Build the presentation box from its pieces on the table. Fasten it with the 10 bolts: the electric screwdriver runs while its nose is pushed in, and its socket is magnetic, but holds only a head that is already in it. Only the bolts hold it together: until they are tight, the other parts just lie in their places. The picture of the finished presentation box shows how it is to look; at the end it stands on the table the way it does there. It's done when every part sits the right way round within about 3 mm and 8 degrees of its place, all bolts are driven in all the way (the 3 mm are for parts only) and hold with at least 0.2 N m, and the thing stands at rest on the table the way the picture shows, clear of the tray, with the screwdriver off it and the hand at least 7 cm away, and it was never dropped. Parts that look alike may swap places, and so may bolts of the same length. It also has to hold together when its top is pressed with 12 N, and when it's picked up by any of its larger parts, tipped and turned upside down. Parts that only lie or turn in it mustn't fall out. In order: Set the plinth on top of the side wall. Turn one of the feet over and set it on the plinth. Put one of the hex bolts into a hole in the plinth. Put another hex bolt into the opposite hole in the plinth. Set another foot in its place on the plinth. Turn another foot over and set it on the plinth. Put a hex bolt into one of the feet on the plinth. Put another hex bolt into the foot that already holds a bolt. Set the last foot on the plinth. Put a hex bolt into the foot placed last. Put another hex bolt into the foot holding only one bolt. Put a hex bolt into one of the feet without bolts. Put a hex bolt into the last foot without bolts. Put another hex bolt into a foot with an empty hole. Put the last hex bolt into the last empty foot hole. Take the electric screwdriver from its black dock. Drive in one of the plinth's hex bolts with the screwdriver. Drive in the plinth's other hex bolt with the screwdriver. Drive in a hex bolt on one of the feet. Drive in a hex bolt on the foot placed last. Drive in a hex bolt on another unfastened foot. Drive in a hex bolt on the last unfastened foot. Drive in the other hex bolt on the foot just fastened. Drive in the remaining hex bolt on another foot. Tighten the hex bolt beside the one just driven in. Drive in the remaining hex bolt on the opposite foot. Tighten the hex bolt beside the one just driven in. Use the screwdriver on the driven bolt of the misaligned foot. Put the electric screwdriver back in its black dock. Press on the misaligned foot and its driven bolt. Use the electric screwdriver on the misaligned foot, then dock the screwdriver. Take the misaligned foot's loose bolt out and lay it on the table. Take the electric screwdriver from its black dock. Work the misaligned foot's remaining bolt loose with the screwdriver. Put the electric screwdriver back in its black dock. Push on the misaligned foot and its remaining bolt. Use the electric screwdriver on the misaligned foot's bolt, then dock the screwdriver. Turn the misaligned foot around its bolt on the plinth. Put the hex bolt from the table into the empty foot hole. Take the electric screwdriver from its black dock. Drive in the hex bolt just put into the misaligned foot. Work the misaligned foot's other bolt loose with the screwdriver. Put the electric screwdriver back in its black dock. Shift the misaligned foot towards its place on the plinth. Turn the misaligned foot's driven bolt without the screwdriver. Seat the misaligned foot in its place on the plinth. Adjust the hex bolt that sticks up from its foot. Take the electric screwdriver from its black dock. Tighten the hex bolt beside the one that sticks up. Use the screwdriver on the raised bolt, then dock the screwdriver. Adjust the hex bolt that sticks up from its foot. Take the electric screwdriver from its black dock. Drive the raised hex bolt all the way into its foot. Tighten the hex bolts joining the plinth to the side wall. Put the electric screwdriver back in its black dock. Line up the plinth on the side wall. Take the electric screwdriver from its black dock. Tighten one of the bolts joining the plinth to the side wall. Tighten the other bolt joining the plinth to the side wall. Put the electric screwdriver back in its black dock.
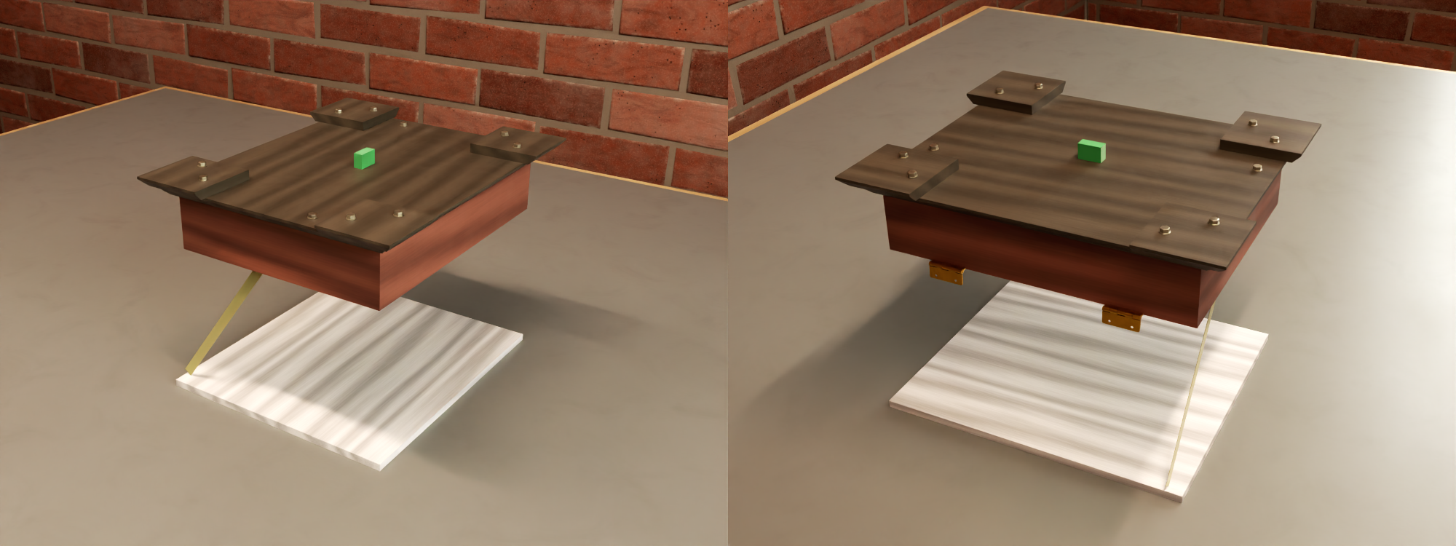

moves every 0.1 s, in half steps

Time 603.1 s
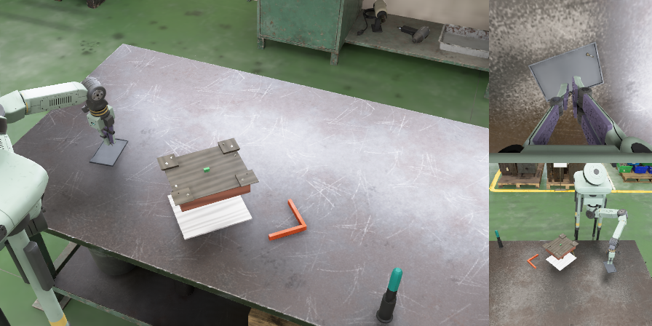C544 R367839642502599510555490583006e300762577

R575444455521518494500e486492488
R579448452524518496500e487510496
R581446452526518496500e498504500
R579448454524516498500e505508505
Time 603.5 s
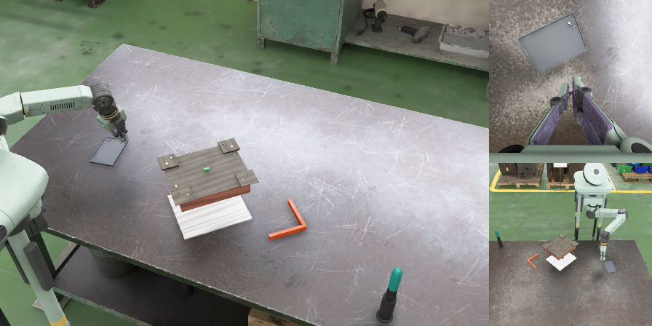C544 R381829633507597524563477574006e298761575

R577446454524516498500e515498507
R579448454524516498500e522496512
R577448454526516500500e529500517
R579450454526516500500
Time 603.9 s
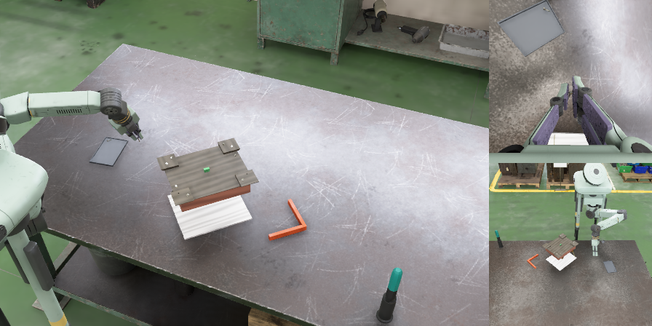C544 R399817622512590542571462559006e302761577

R581450454527516502500e548500522
R579448454527516502500e557498523
R583448451527516502500e566510529
R579450454527514503500e573496522
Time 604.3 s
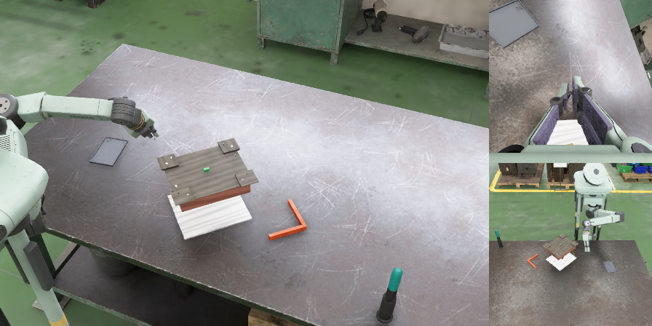C544 R414807613516582556577454545006e313761582

R581456452527514503500e580492519
R583462449527514503500e590496517
R586470447527512503500
R587482449527512505500
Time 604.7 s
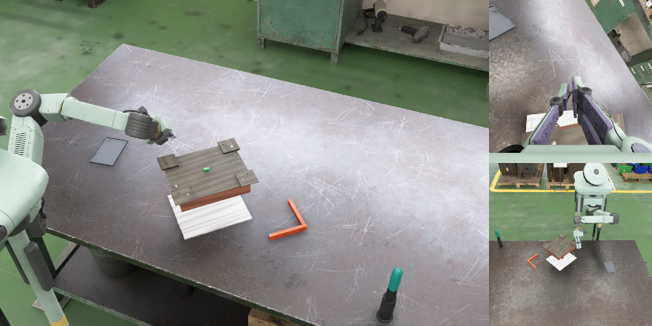C544 R431799603520570568582449528006e331759585

R589490448530512507500
R590496446530512507500e612490493
R588498446527510505500e617516496
R590500444527510505500
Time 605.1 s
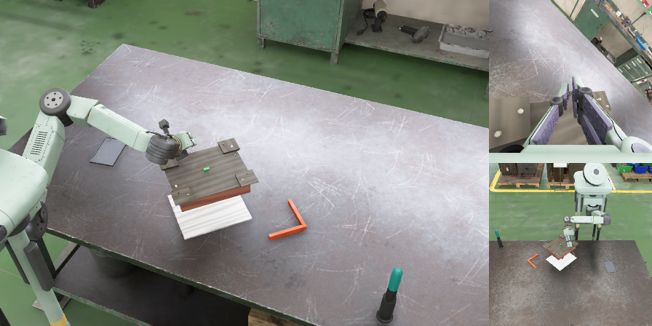C544 R451798590523555581586450509006e354757584

R590500444530510507500
R591498442530510507500
R590498444528508507500
R588498446528508509500
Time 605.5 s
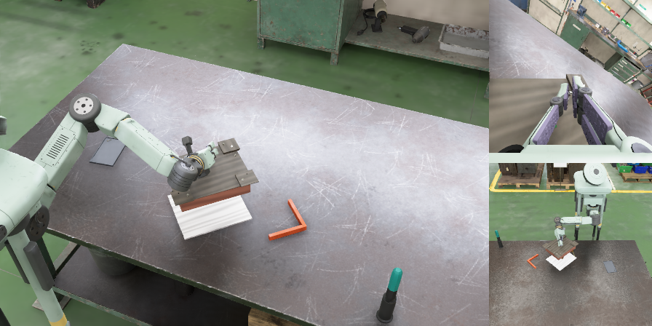C544 R470798579526538589589454494006e378756576

R590498444528506509500
R589500442528506509500e599502428
R586502445528506507500
R573506453523506506500
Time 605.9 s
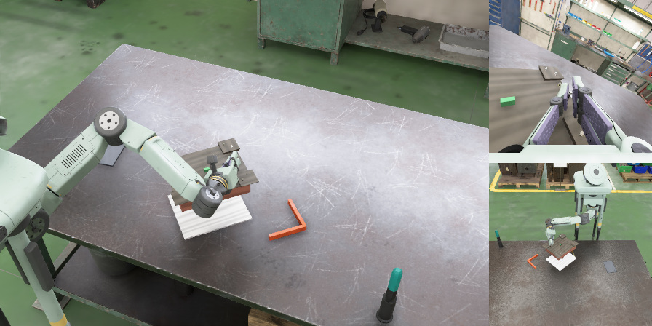C544 R486797568527523594591461484006e399757561

R557512464517504507500
R539518477513504504500
R522518488509502503500e523510478
R508514497
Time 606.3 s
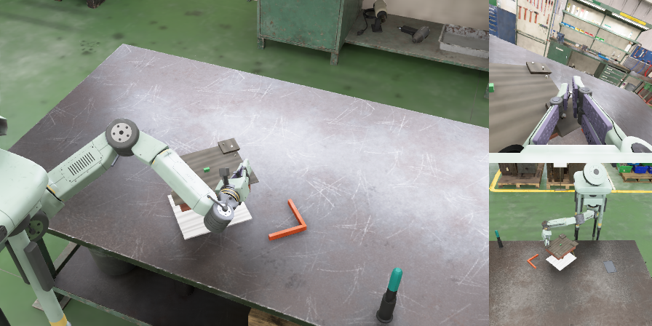C544 R495801562528513595592466478006e408761553

R502508500
hold
hold
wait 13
R500502500
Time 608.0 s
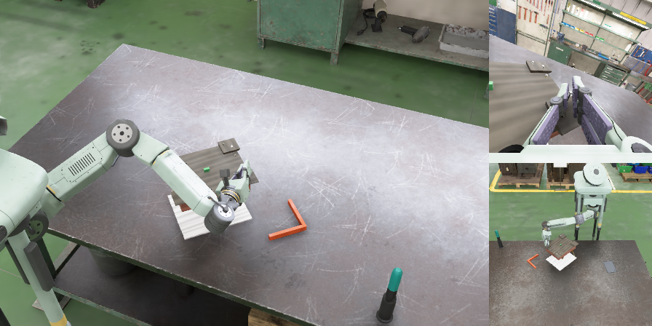C544 R495801562528514595592466478006e409761553

R500504500
R500504498
R502504498
R502504498
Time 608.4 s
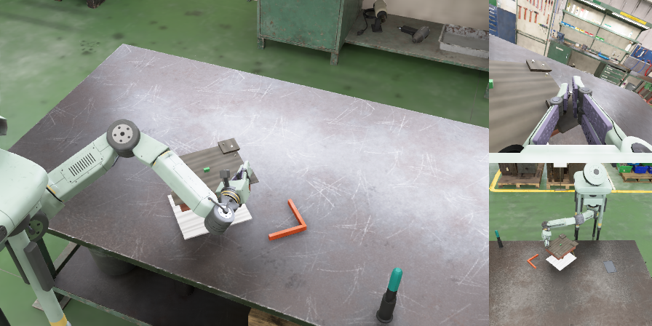C544 R495802562528514595592466478006e409761553

R500504500
R500504500
R500504500
R500504500
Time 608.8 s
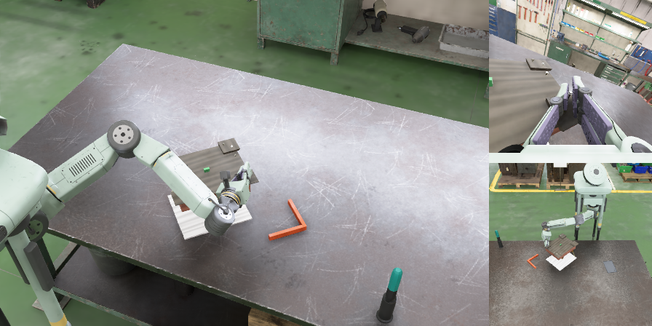C544 R495803562528514595592466478006e409762553

hold
R500502500
hold
hold
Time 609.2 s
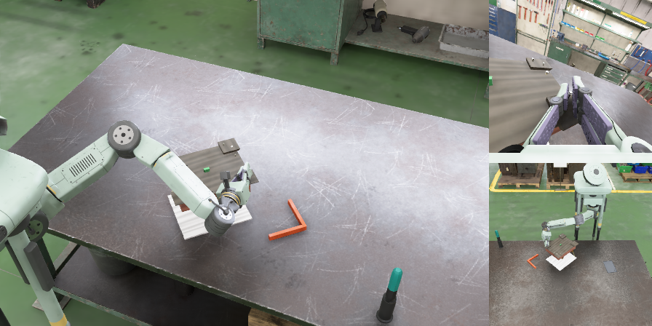C544 R495803562528514595592466478006e409762553

hold
hold
hold
hold
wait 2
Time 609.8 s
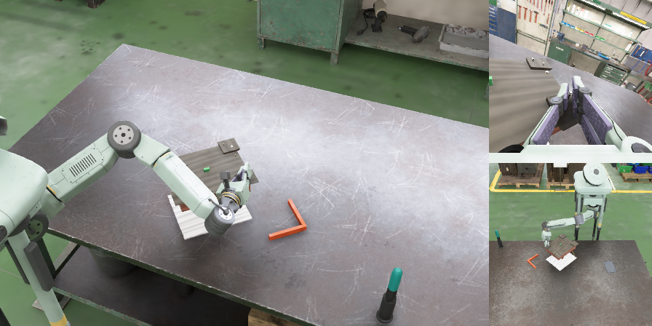C544 R495803562528514595592466478006e409762553

hold
R500502500
hold
R500504500
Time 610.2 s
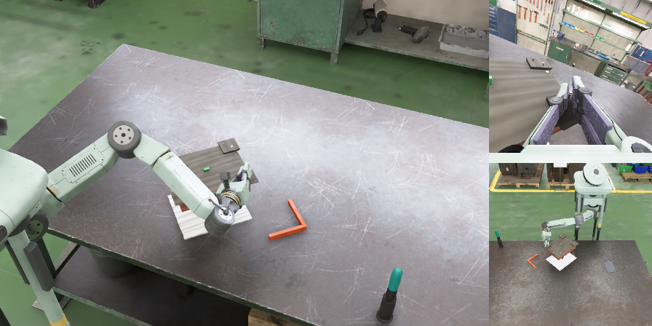C544 R495804562528514595592466478006e409762553

hold
hold
hold
hold
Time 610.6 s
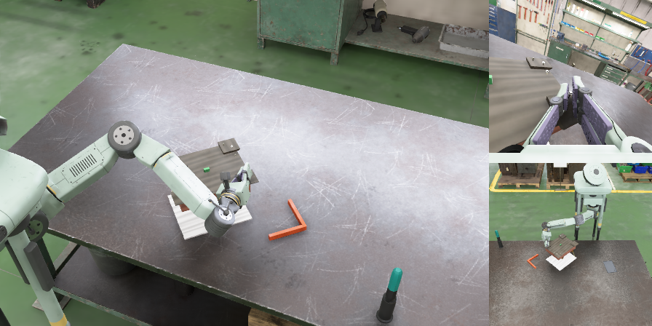C544 R495804562528514595592466478006e409763553

hold
hold
hold
hold
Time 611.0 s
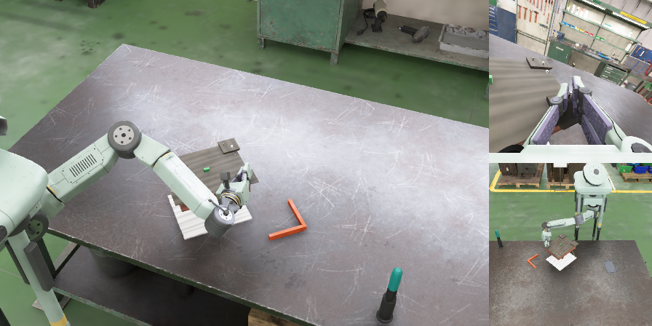C544 R495804562528514595592466478006e409763553

hold
R500500500500500500514
R500500500500500500505
hold
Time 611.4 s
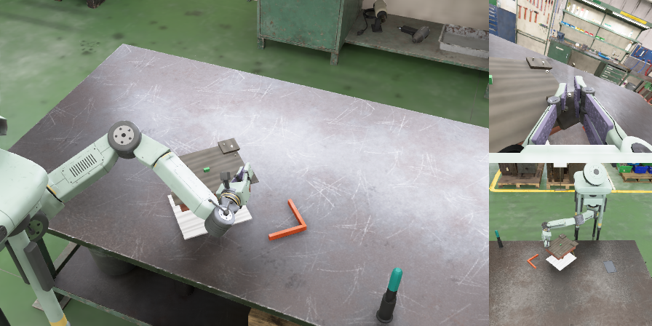C544 R495804562528514595592466478011e409763553

hold
hold
hold
hold
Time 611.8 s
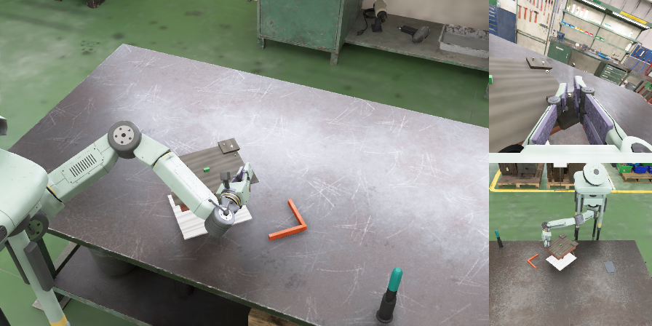C544 R495804562528514595592466478011e409763553

hold
hold
hold
hold
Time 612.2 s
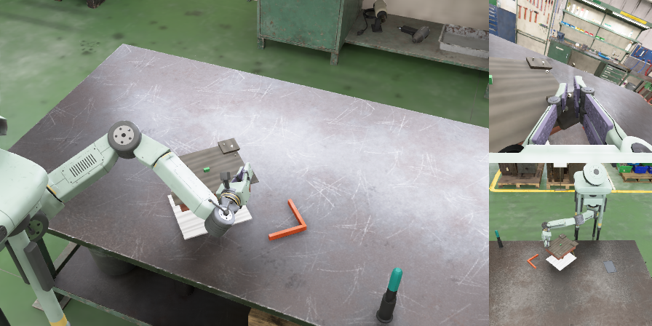C544 R495804562528514595592466478011e409763553

hold
hold
hold
hold
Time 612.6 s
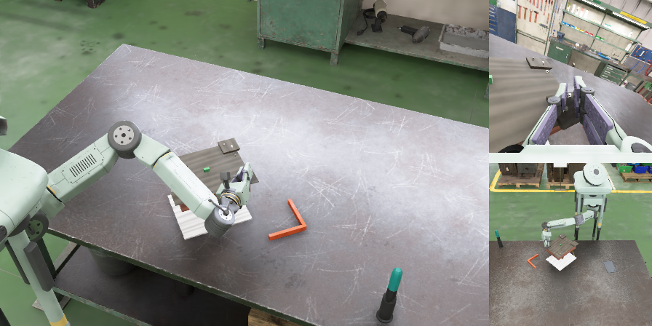C544 R495804562528514595592466478011e409763553

hold
hold
hold
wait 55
R498494500
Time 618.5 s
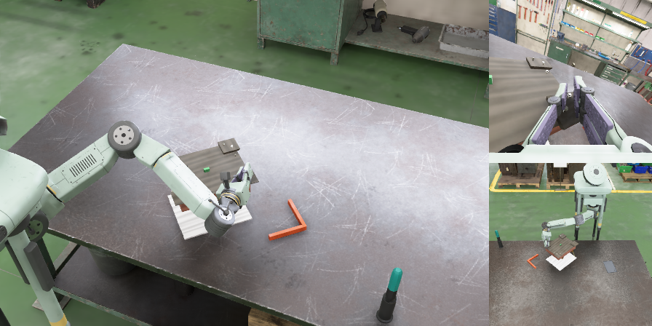C544 R495804562528514595592466478011e409763553

R498484500
R489474508495500497500
R478468516491498493489
R461466531486498490500
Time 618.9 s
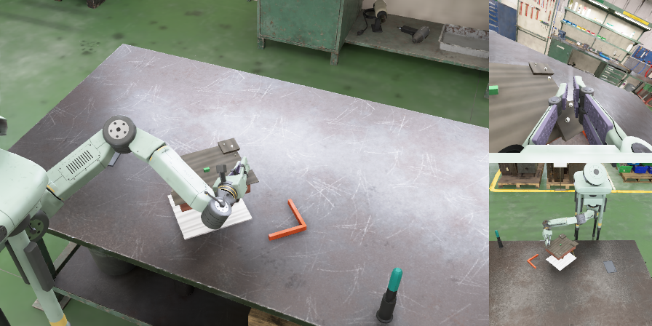C544 R492799564528517595591463480006e406759555

R444468542479496485500
R428474555472494480500
R417482559470492479500
R412484566468488479500
